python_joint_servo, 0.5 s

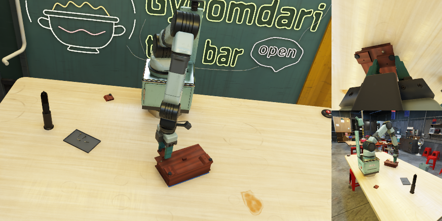R joints -14 45 -12 112 19 25 48, 444 9 871, 0 0 -100, -87 -50 0, 45. Camera 1511 -35 1917, -79 2 -61, -4 99 9
arm.servo_j([-0.245, 0.780, -0.202, 1.961, 0.339, 0.429, 0.841])
arm.gripper.move(0.045)

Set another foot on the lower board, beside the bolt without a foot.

arm.servo_j([-0.220, 0.844, -0.178, 1.939, 0.351, 0.383, 0.823])
arm.gripper.move(0.035)
